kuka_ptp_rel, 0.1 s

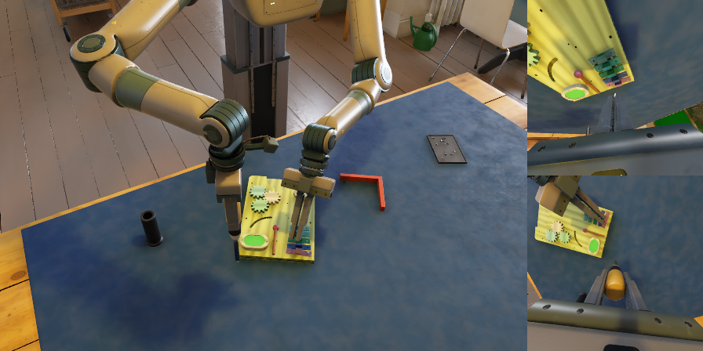R joints 70 58 -73 90 -101 89 -33, 625 -440 1008, 1 1 -100, 90 -43 0, 35. L joints 41 -8 -66 69 23 -58 17, 624 -270 840, 40 -46 -79, 77 64 1, 6. Torso joints 846. Base. Camera 1206 -673 1736, -64 34 -69, 47 88 0

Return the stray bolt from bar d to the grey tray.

R: PTP_REL {A1 -0.03, A2 0.03, A3 0.00, A4 -0.04, A5 0.01, A6 -0.05, A7 -0.06}
R: GRIP(0.3)
L: PTP_REL {A1 -0.02, A2 2.98, A3 -0.04, A4 3.08, A5 2.23, A6 -1.02, A7 -1.21}
L: GRIP(0.0)
